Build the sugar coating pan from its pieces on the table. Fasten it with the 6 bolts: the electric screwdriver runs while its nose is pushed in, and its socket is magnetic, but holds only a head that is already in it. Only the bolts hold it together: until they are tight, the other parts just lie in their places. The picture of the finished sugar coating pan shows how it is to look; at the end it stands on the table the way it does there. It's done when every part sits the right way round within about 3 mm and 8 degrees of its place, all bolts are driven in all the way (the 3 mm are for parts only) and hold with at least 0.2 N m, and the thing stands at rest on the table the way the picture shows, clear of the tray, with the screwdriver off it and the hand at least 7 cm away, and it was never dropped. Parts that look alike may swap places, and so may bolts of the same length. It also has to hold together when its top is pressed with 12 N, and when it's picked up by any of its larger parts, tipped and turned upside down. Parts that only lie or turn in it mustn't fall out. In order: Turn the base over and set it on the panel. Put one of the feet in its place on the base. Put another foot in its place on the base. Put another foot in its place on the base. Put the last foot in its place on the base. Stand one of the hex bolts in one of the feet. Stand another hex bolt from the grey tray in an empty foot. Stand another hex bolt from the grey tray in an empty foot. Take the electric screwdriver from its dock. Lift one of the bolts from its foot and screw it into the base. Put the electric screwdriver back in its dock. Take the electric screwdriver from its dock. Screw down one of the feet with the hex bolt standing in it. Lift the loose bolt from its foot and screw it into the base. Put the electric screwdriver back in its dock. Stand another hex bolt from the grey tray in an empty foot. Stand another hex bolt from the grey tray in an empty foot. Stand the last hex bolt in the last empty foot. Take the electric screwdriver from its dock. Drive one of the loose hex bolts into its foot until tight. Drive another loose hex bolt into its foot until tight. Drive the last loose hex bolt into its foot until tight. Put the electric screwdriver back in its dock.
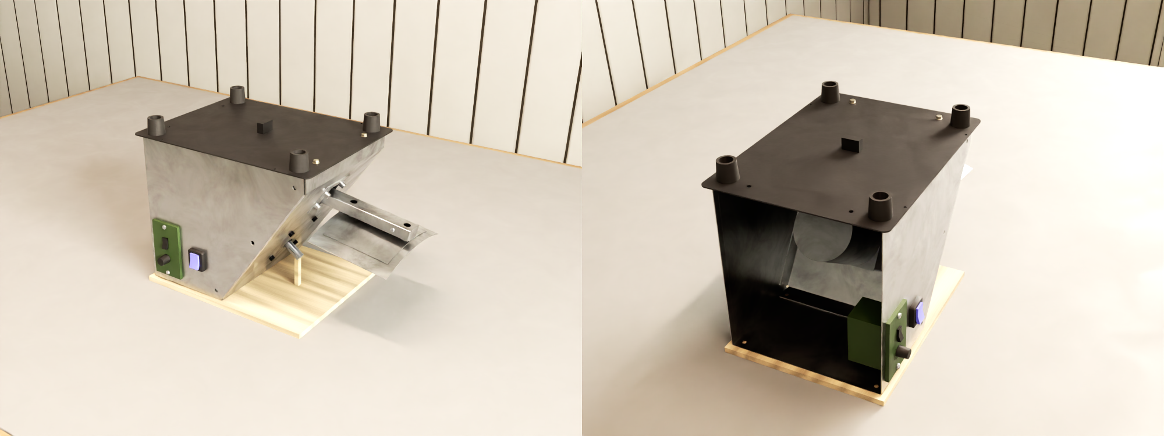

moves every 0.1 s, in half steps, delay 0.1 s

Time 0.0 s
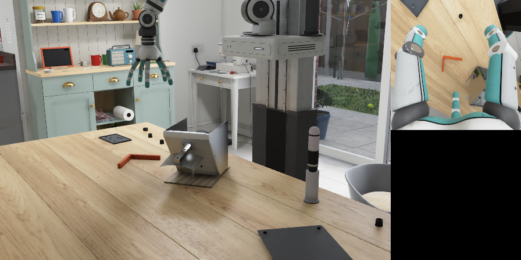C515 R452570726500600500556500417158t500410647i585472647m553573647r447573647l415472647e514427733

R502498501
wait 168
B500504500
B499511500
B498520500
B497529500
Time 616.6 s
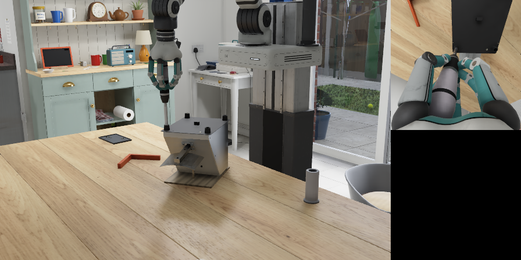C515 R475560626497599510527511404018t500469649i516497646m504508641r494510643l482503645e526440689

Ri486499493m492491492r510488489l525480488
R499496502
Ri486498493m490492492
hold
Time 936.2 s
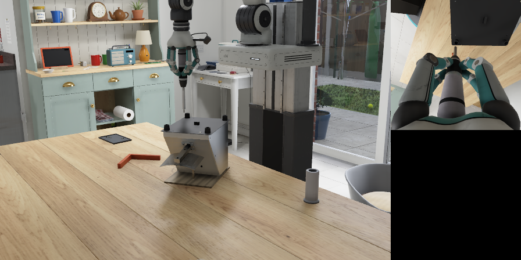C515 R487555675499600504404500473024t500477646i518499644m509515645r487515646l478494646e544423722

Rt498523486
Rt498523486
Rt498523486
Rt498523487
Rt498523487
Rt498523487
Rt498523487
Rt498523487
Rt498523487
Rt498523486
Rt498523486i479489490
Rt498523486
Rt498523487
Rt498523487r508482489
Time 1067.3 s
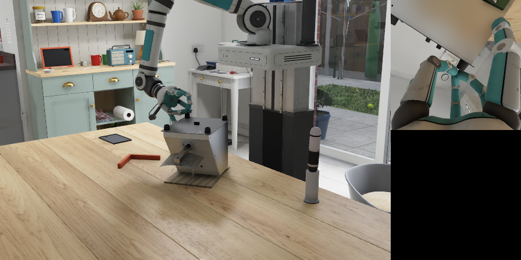C515 R491591673567536435574470560001t500492633i596469642m506507632r494507633l405469642e480472720

Rt500498500m501502500r499501500
Rt500497500i507498496r499502500l493498496
Ri512496492l488496492
Ri513496491l486496490
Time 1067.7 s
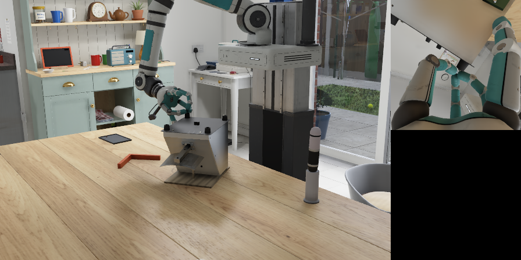C515 R491591673567536435574470560006t500489633i599468640m507509632r493508633l402468640e480472720

Ri510497492r500501500l489496492
Ri507498494
Rl496499497
Rl498500498
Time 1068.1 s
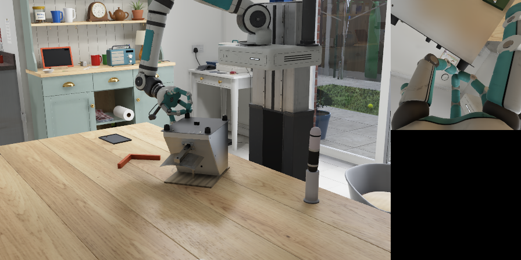C515 R491591673567536435574470560007t500488633i611464631m507509632r493509633l389464631e480472720

Rl499500499
hold
Rl497499497
Rl497499497
hold
R502494501t500497500m501502500r499502500
R503484502501500503500m502503500r498503500
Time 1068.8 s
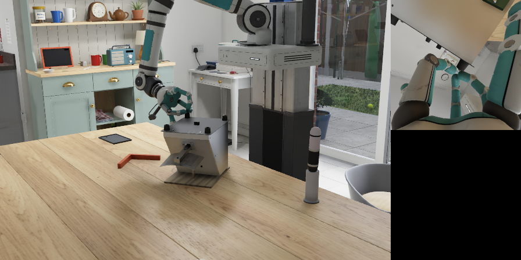C515 R491591673567536435574470560007t500488633i612464630m507509632r493509633l388464630e480472720

R505476503503498509500
R504480501510496521500
R504488501515492532500
R506490499516490537500
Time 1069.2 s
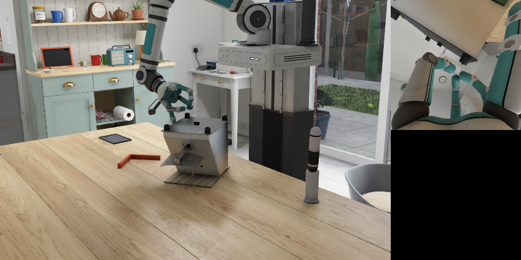C515 R491588673565543437576473560013t500486633i612464630m509512632r491512633l388464630e484465720

R506490499517490538500
R504490501517490538500
R504490501517488538500
R506492499518486537500
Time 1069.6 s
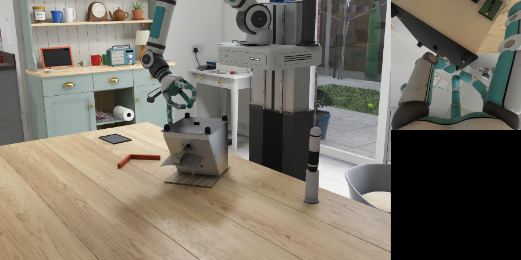C515 R492587674553567448577488563014t500486633i612464630m509512632r491512633l388464630e495450717

R506492499520486535500
R506492499521484536500
R507492500521484536500
R507494500522484535500
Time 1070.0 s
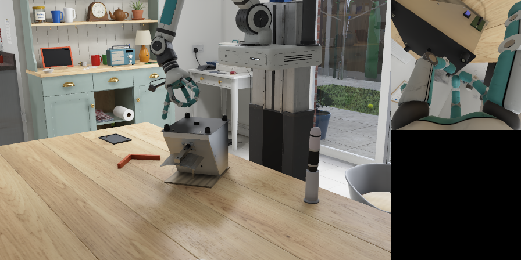C515 R492586674537586465571498570014t500486633i612464630m509512632r491512633l388464630e508440713

R506494502524484533500
R506494502525482531500
R506494502526482530500
R509496501524482529500
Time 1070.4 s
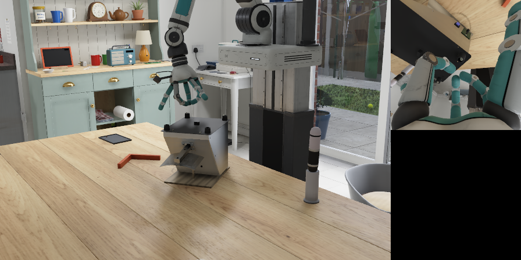C515 R493585674517597484562502579014t500486633i612464630m509512632r491512633l388464630e520434710

R514496505521486526500
R536500518513492516500
R555504530505496506500
R549506531
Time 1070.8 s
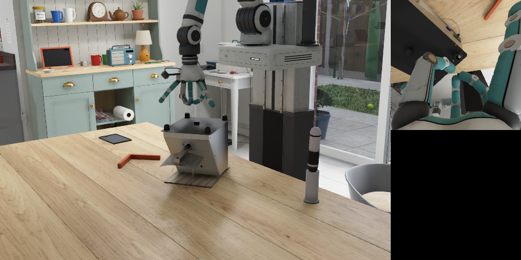C515 R496585675501600500553500585014t500486633i612464630m509512632r491512633l388464630e529431707

R536506522
R521504512
R510502507
hold
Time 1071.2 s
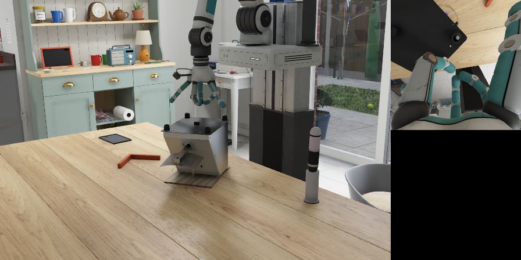C515 R504587680500600500552500585014t500486633i612464630m509512632r491512633l388464630e532430707

hold
hold
hold
R501498503
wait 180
R499498504t500499500r500501500
R488488514500502500500
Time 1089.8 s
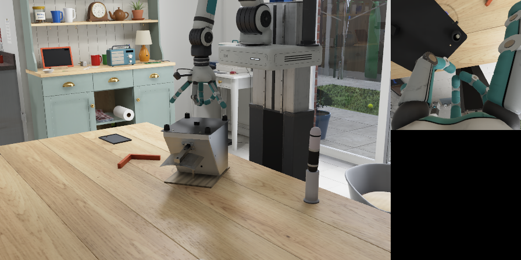C515 R505587680500600500552500585014t500486633i612464630m509512632r491512633l388464630e532430707

R472478527
R452482545500506500500
R437494561500510500500
R428500567500512500500
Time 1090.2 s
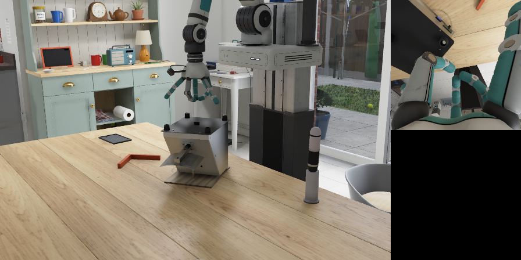C515 R497584687500600500555500583015t500485633i612464630m509512632r491513633l388464630e531428712

R424504569500512500500
R425508570502514501500
R427512571502516501500
R425516570502516501500
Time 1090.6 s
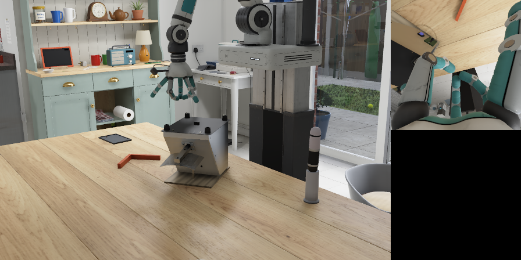C515 R481585701501600500563500577015t500485633i612464630m509512632r491513633l388464630e522430718

R427520569502516501500
R429526568502518501500
R432532568501518503500
R433536566501520503500
